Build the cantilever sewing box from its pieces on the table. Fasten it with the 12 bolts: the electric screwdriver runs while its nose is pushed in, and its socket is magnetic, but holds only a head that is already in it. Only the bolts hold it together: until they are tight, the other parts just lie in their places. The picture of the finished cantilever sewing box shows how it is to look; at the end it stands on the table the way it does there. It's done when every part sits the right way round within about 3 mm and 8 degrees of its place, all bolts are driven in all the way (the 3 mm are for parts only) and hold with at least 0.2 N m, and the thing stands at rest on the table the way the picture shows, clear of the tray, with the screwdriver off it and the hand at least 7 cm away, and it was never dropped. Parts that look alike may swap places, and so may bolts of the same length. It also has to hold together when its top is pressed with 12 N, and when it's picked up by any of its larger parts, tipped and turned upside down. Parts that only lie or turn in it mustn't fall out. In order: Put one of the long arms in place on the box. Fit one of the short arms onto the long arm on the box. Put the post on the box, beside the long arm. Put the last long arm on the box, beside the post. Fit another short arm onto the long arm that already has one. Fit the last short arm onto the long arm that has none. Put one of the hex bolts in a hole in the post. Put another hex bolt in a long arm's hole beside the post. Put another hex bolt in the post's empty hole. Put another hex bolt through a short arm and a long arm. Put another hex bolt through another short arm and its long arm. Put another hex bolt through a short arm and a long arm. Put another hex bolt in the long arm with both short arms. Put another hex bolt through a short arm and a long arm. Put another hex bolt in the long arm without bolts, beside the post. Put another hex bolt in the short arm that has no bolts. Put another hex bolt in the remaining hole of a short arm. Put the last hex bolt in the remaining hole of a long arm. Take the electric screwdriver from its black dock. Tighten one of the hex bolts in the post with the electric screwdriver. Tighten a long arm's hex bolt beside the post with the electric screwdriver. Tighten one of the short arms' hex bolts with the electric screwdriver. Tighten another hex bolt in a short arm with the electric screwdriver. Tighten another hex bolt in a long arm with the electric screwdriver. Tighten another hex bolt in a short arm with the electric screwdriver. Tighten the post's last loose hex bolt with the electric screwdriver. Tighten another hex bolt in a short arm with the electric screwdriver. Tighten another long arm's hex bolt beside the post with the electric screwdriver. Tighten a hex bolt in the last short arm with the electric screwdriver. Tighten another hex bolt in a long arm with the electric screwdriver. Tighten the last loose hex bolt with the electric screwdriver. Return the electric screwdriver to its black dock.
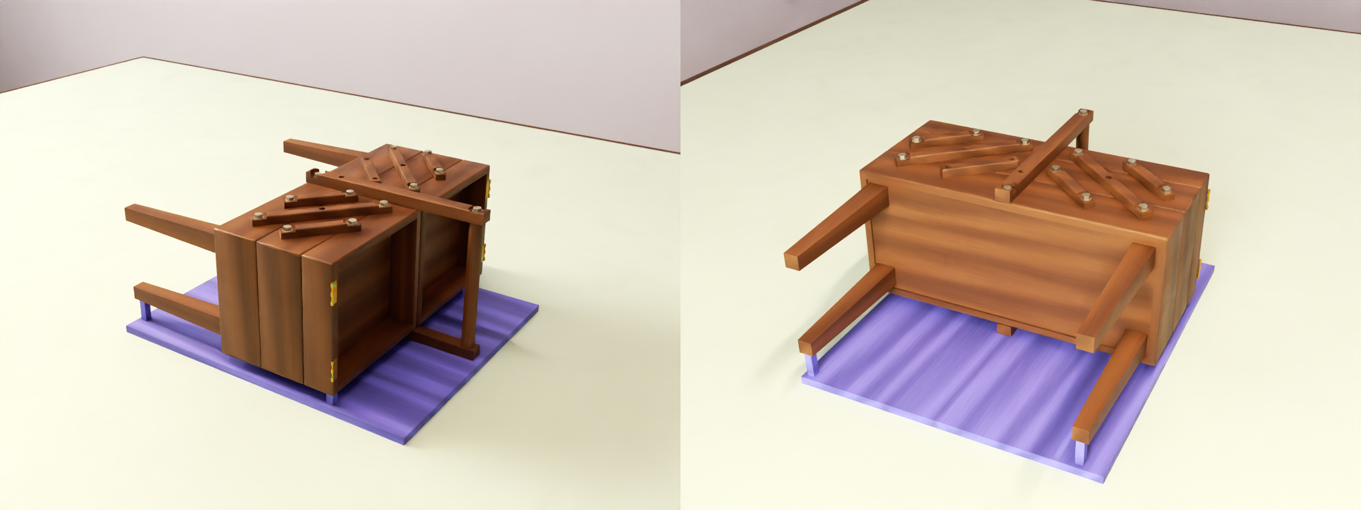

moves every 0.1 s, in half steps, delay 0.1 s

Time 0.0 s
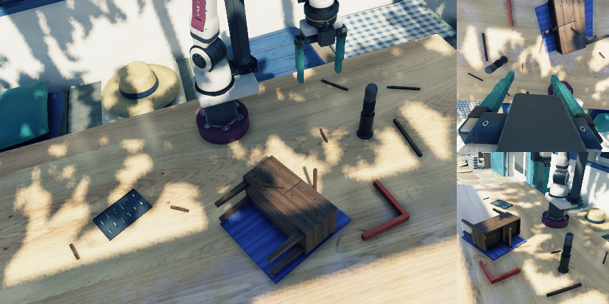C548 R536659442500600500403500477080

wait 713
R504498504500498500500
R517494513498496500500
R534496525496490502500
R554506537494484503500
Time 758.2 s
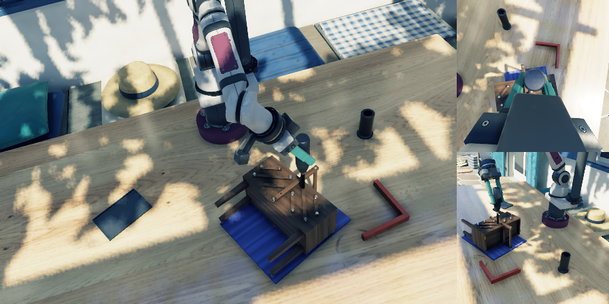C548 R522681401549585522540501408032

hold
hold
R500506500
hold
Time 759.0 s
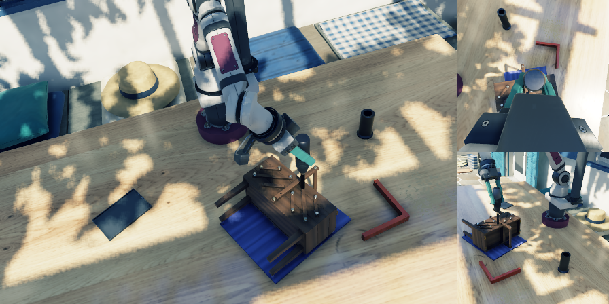C548 R522681401549585522540501408032

hold
hold
hold
R500506498
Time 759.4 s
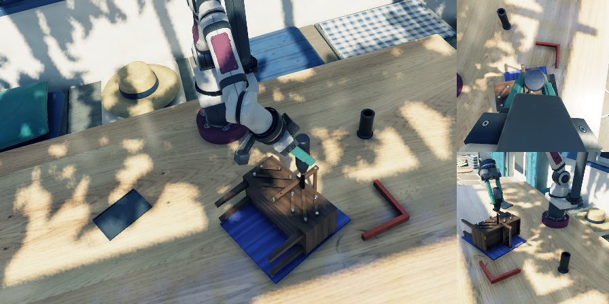C548 R522681401549585522540501408032

hold
R500504500
hold
hold
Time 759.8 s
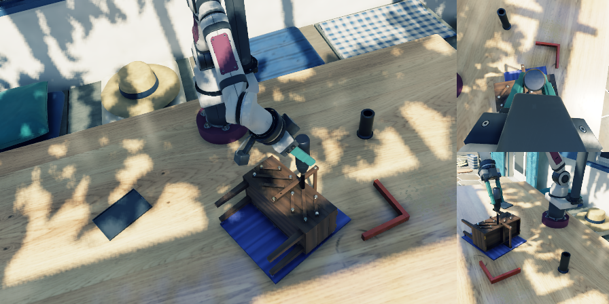C548 R522681401549585522540501408032

hold
hold
R500504498
hold
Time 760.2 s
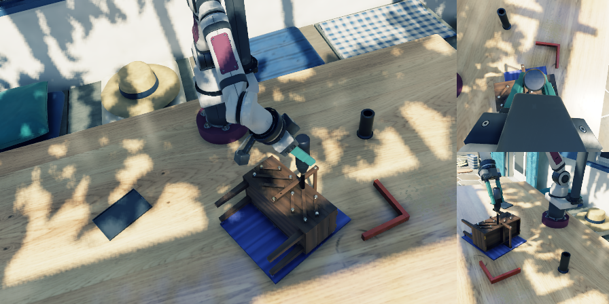C548 R522681401549585522540501408032

hold
R500506500
hold
hold
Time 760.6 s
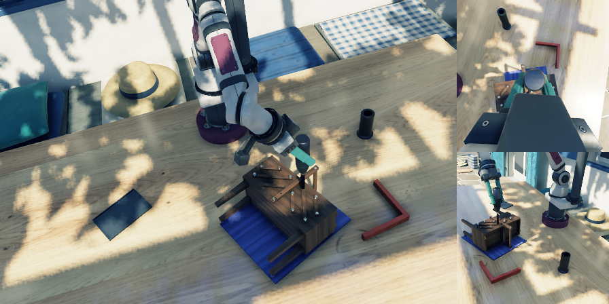C548 R522681401549585522540501408032

R500506498
hold
hold
hold
R500506500
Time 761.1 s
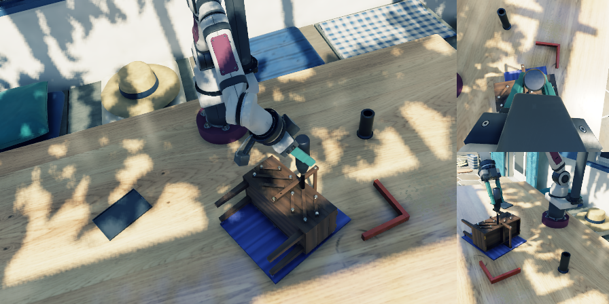C548 R522681400549585522540501408032

hold
hold
hold
hold
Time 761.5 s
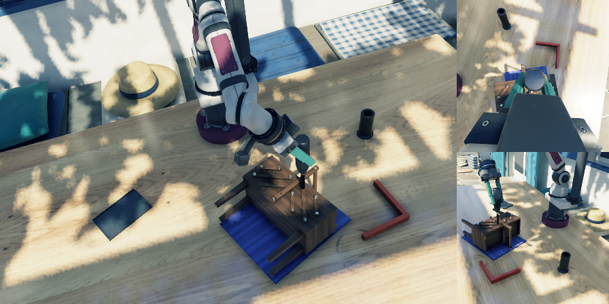C548 R522681401549585522540501408032

hold
hold
hold
R500504500498496500500
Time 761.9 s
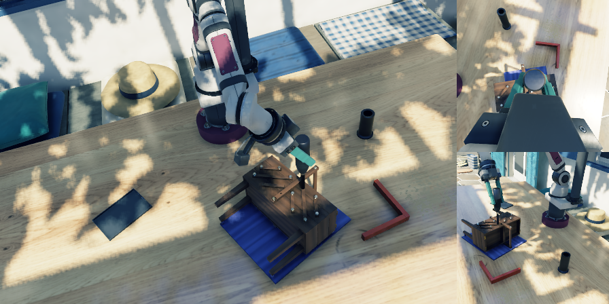C548 R522681401549585522540501408032

R500500500498494500500
R500496500500494500500
R500494500
R500492500
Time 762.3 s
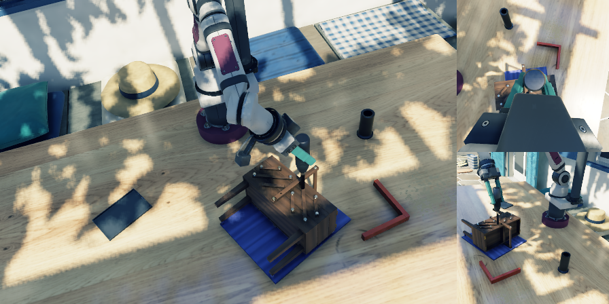C548 R522681401548585524543501410032

R500488500
hold
hold
hold
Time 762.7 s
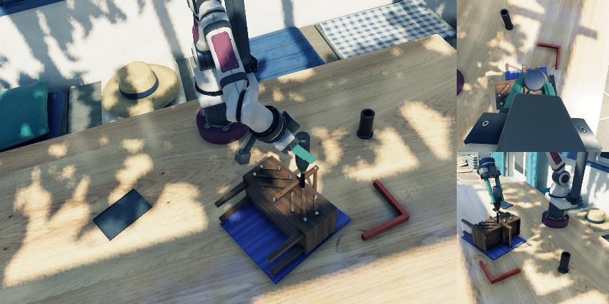C548 R522679401548585524543501410032

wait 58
R502496498
R505488493
R511480489
R518482478
R525490468
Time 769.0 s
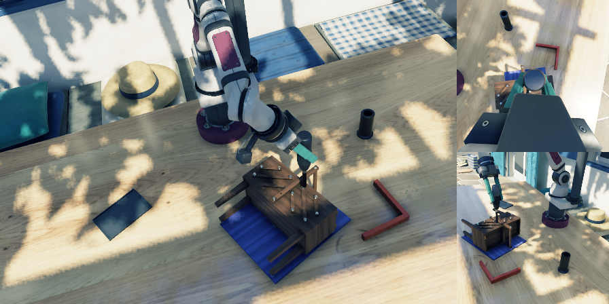C548 R524677399548585524543501410032

R525498470
R520502478
R511504487
R505508493
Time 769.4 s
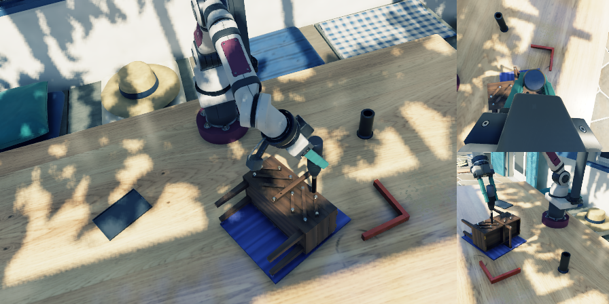C548 R529677393547585524543501410032

hold
hold
hold
hold
hold
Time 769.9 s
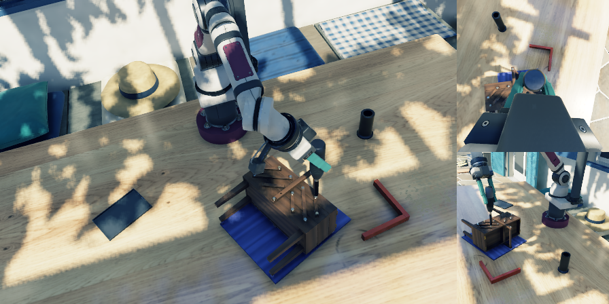C548 R529678393548585524543501410032

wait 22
R506500497
R512500497
R514502499
R510504499
R506506497
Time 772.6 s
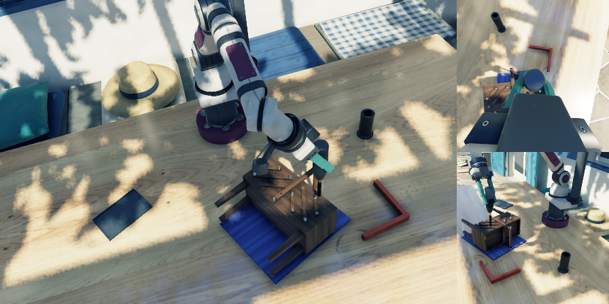C548 R531678392548585524543501410032

R502506500
R498502500
R492500501
R492498501
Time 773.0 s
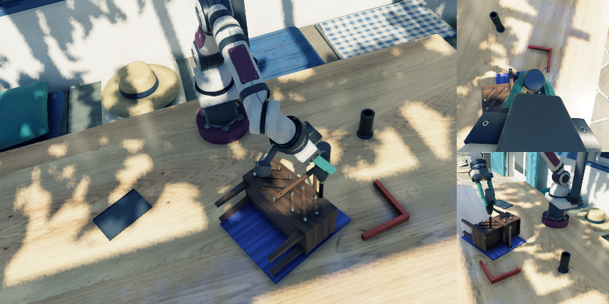C548 R532679392548585524543501410032

R496498500
R498498500
R498496500
R496492500
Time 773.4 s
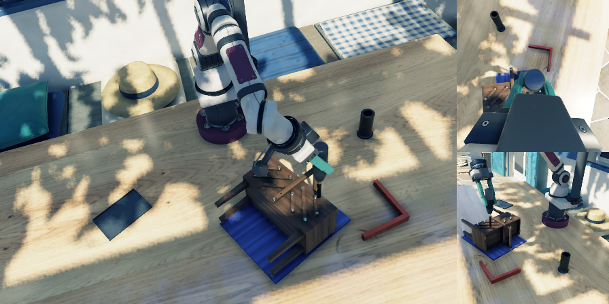C548 R531679392548585524543501410032

R494490501
R492494501
R490498499
hold
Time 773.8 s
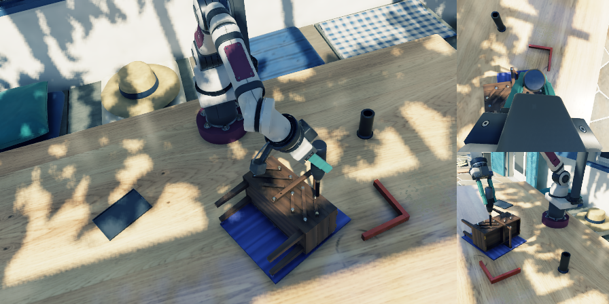C548 R529678392548585524543501410032

R498498500
hold
hold
hold
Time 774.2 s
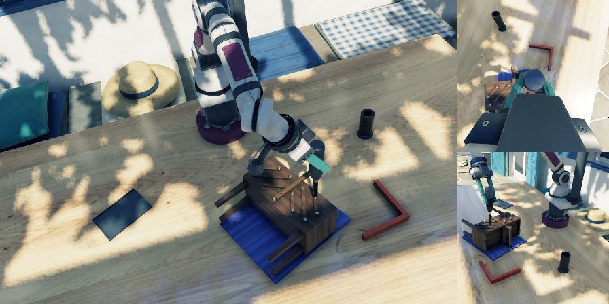C548 R529678392548585524543501410032

hold
hold
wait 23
R500500502
R500500504
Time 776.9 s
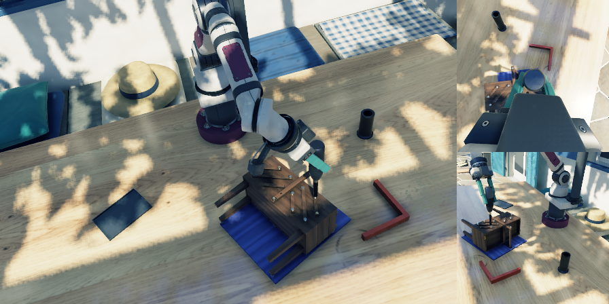C548 R529678392548585524543501410032

R500500504
R500502502
hold
R498502500
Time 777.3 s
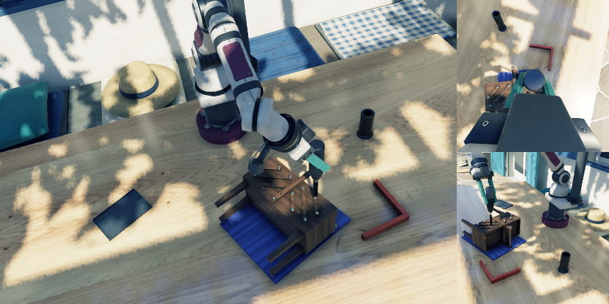C548 R529678393548585524543501410032

R498502498
R498502498
R498500498
R498498498
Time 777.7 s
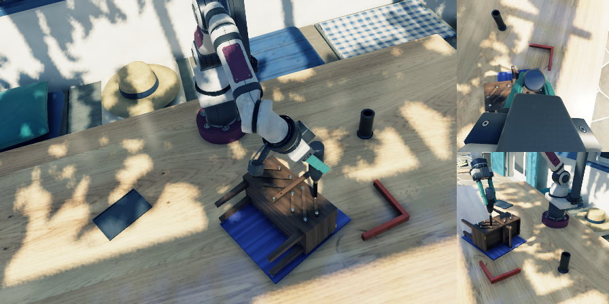C548 R529679393548585524543501410032

R500498498
R500500500
R500506500
R500512500
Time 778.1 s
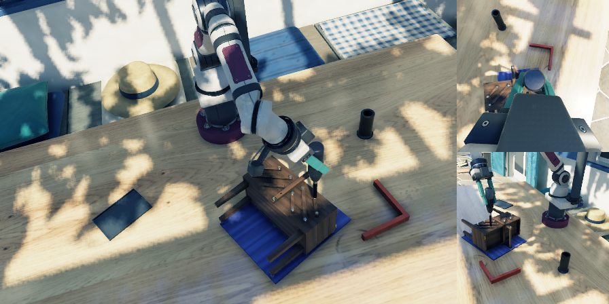C548 R528679393548585524543501410032

R500514500
hold
hold
R500506500
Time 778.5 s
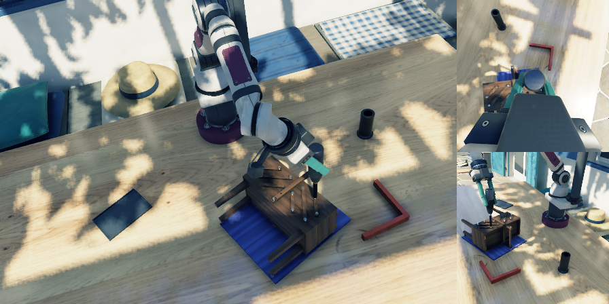C548 R528680393548584524543501410032

hold
hold
hold
hold
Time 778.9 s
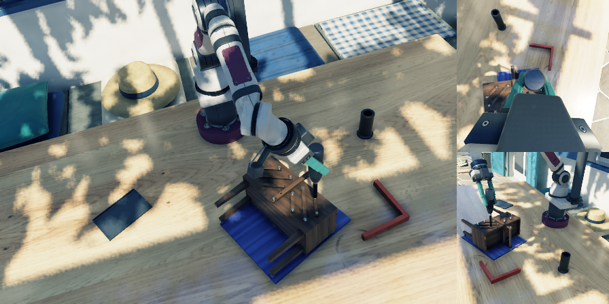C548 R528680393548584524543501410032

hold
hold
hold
hold
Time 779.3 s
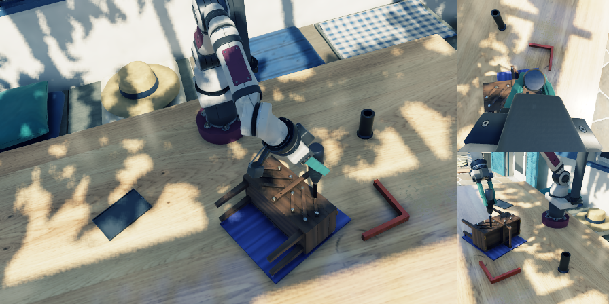C548 R528680393548584524543501410032

hold
hold
hold
hold
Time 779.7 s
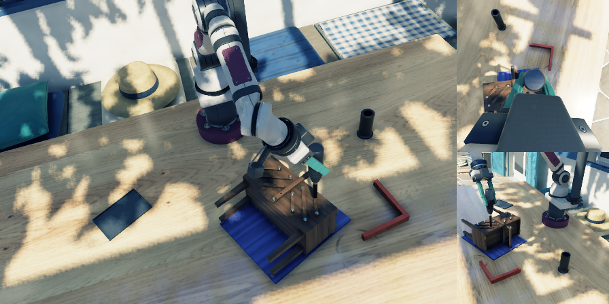C548 R528680393548584524543501410032

hold
hold
hold
hold
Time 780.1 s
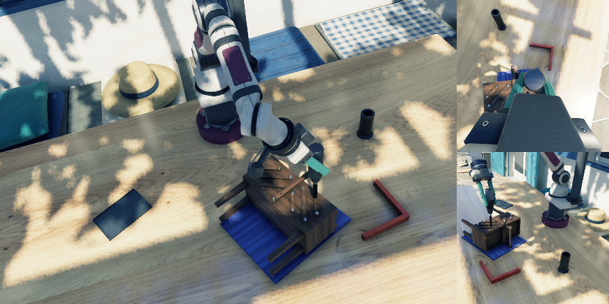C548 R528680393548584524543501410032

hold
hold
hold
hold
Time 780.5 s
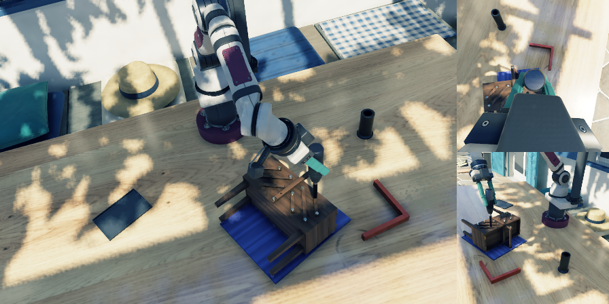C548 R528680393548584524543501410032

hold
hold
R500506500
hold
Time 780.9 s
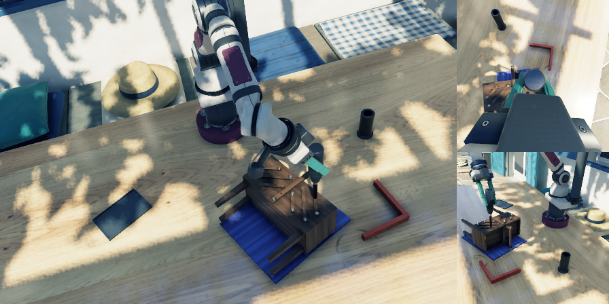C548 R528680393548584524543501410032

hold
hold
hold
hold
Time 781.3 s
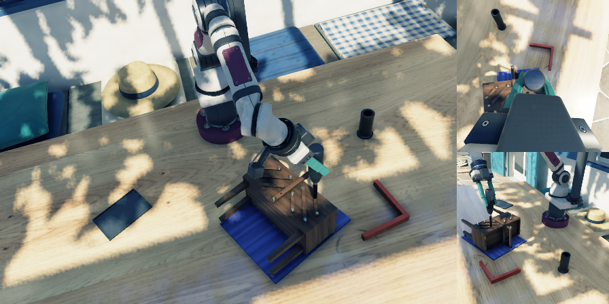C548 R528680393548584524543501410032

R500506500
hold
hold
hold
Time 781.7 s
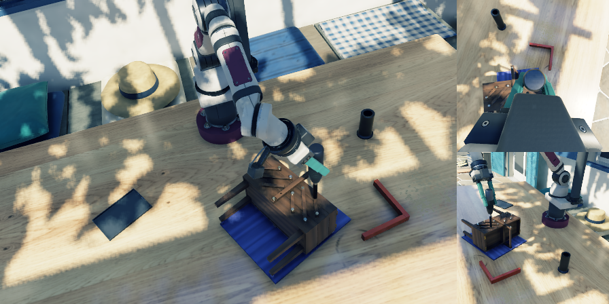C548 R528681393548584524543501410032

hold
R500506500
hold
hold
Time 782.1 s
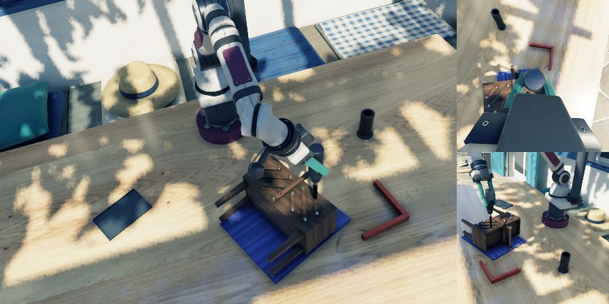C548 R528681393548584524543501410032

R500506500
hold
hold
R500506500
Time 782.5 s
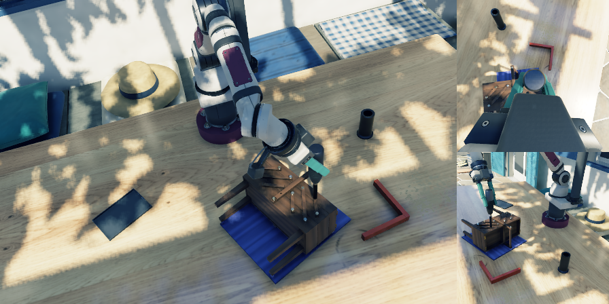C548 R528681393548584524543501410032

hold
hold
R498506500
hold
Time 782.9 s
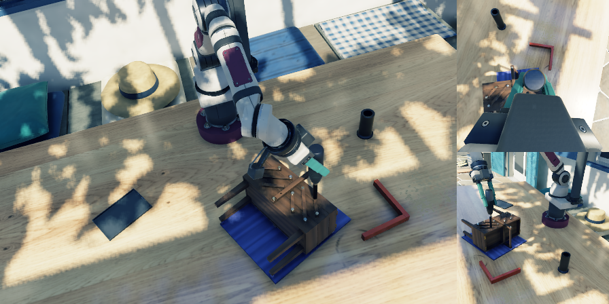C548 R528681393548584524543501410032

hold
R500506500
hold
hold
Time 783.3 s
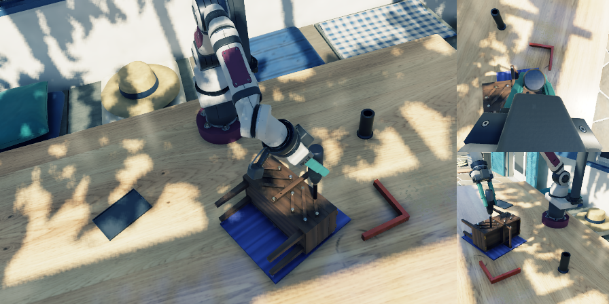C548 R528681393548584524543501410032

R500506500
hold
R500506498
hold
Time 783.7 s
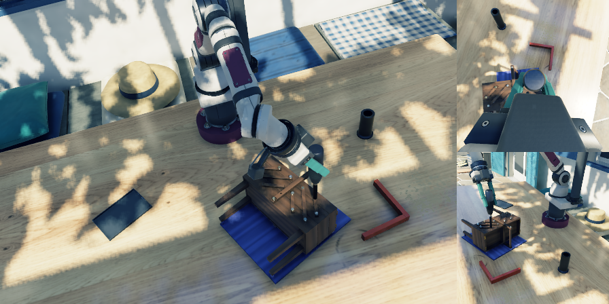C548 R528681393548584524543501410032

hold
hold
hold
R500506500
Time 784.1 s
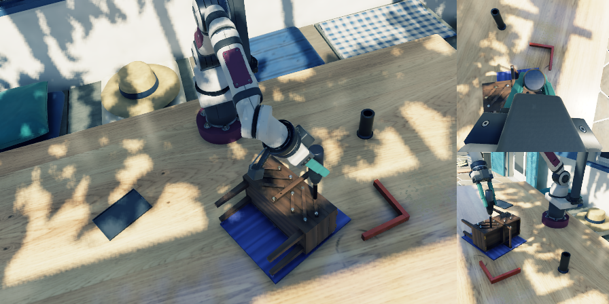C548 R528681393548584524543501410032

hold
hold
hold
hold
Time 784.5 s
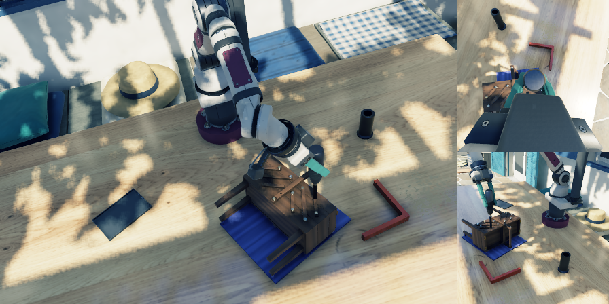C548 R528681393548584524543501410032

hold
hold
hold
R500504500498496500500
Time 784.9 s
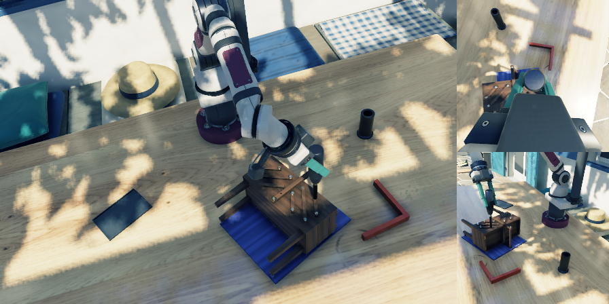C548 R528681393548584524543501410032

R500500500498494500500
R500496500
R500494500498498500500
R500490500
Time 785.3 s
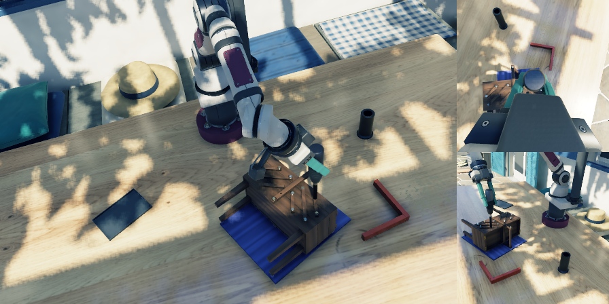C548 R528681393547584525545501411032

R500486498
R500490498500500500500
hold
hold
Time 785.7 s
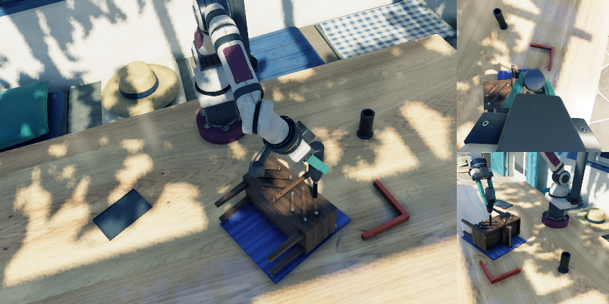C548 R528679393547585525546500411032

hold
hold
hold
hold
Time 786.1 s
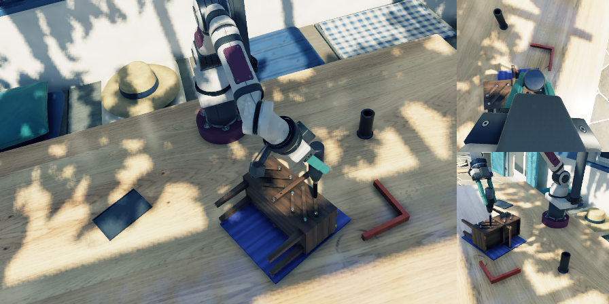C548 R528679393547585525546500411032

hold
hold
hold
hold
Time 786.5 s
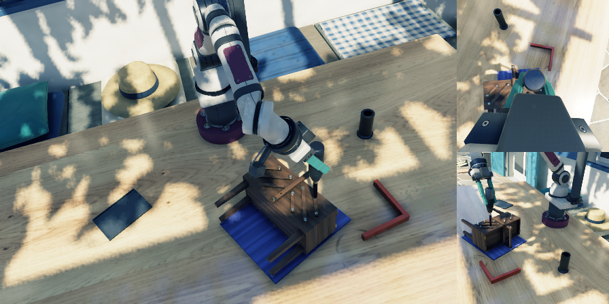C548 R528679393547585525546500411032

hold
hold
hold
hold
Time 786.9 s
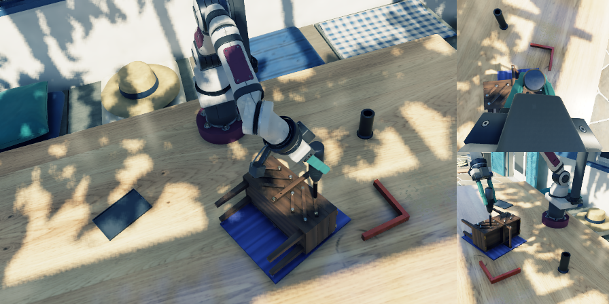C548 R528679393547585525546500411032

hold
hold
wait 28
R499492492
R498482482
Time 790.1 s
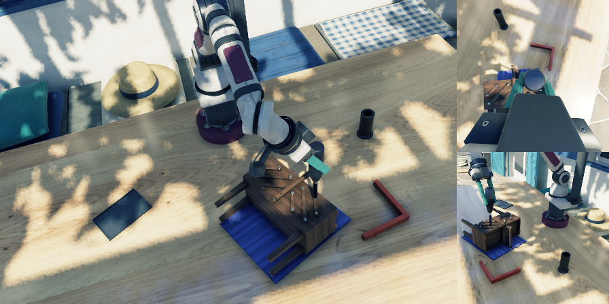C548 R528679393547585525546500411032

R497482468
R496490454
R496496456
R497502470
